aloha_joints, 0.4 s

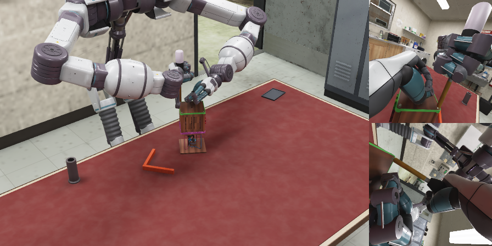R joints 108 47 -107 113 -4 59 -17, 476 61 335, 0 100 -5, -100 -1 -2, 0, tips 48 80 126, 29 50 82, 7 49 82. L joints 75 57 -85 122 -136 -3 -111, 532 -38 228, -18 -87 -46, -84 37 -39, 0, tips 24 -52 133, 28 -64 135, 9 -54 85. Torso joints 491. Base. Camera 1909 -1137 1180, -67 53 -51, 63 78 -2
[1.303, 0.989, -1.475, 2.135, -2.366, -0.046, -1.946, 0.00, 0.024, -0.052, 0.133, 0.028, -0.064, 0.135, 0.009, -0.054, 0.085, 1.881, 0.816, -1.866, 1.981, -0.068, 1.029, -0.300, 0.00, 0.048, 0.080, 0.126, 0.029, 0.050, 0.082, 0.007, 0.049, 0.082, 0.491, 0.000, 0.000, 0.000]

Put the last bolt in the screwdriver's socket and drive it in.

[1.309, 0.989, -1.479, 2.134, -2.365, -0.046, -1.944, 0.00, 0.025, -0.059, 0.129, 0.029, -0.059, 0.132, 0.009, -0.054, 0.085, 1.874, 0.809, -1.864, 1.970, -0.069, 1.030, -0.307, 0.00, 0.044, 0.094, 0.115, 0.031, 0.054, 0.069, 0.008, 0.057, 0.072, 0.491, 0.000, 0.000, 0.000]
